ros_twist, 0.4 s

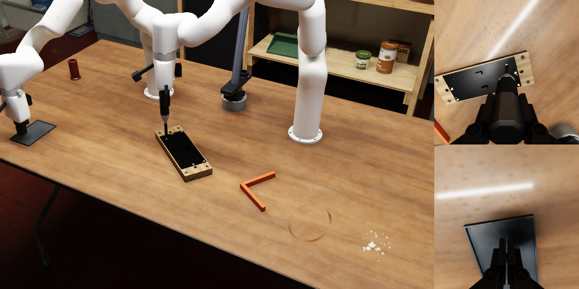R 583 -579 46, 5 0 -100, -13 -99 0, 2. L 361 -84 204, 3 -4 -100, -78 -63 0, 30. Camera 1548 773 1049, -71 -39 -58, -48 88 0

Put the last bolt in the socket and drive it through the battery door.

right_twist: {linear: {x: -0.037, y: 0.096, z: 0.095}, angular: {x: 0.14, y: -0.01, z: -0.25}}
right_gripper: {position: 0.000}
left_twist: {linear: {x: 0.054, y: 0.021, z: 0.129}, angular: {x: -0.26, y: 0.02, z: -0.30}}
left_gripper: {position: 0.000}
